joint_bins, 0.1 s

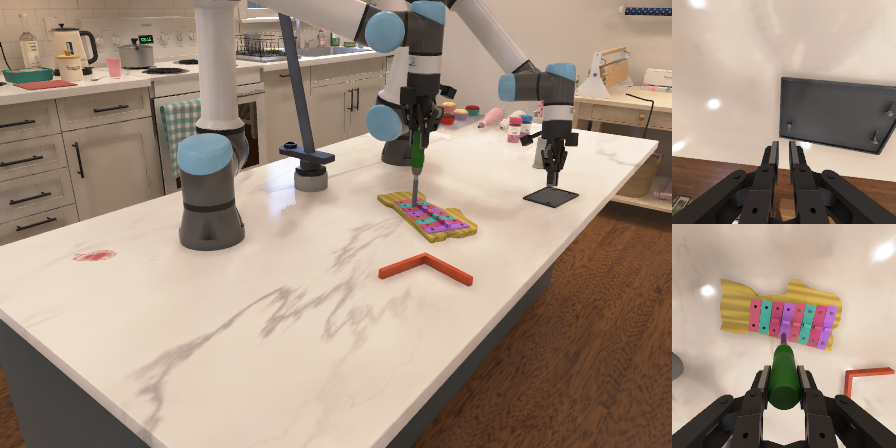R joints 36 2 108 109 90 -34, 369 -26 217, 0 0 -100, 94 -34 0, 29. L joints -10 15 120 142 76 -14, 597 318 78, 16 -22 -96, 10 97 -20, 11. Camera 979 -1115 516, -57 72 -39, 78 62 1

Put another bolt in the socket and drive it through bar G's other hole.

128 128 128 128 128 128 0 129 133 130 138 129 125 34
